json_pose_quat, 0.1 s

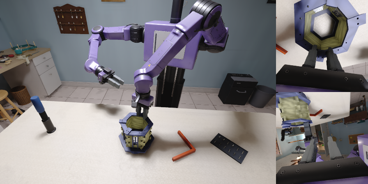R 402 -187 236, 0 94 -34, -100 0 0, 34. L 486 -3 146, 0 0 -100, -13 -99 0, 29. Base. Camera 942 199 620, -74 -37 -56, -45 89 1
{"right": {"position": [0.402, -0.187, 0.236], "rotation": [0.404, -0.579, 0.580, 0.407], "gripper": 0.034}, "left": {"position": [0.486, -0.003, 0.146], "rotation": [0.001, 0.998, -0.063, -0.001], "gripper": 0.029}, "base": [0.000, 0.000, 0.000]}

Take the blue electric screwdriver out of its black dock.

{"right": {"rotation": [0.403, -0.580, 0.579, 0.408]}, "left": {"position": [0.485, -0.003, 0.148], "rotation": [0.001, 0.998, -0.063, -0.002]}}
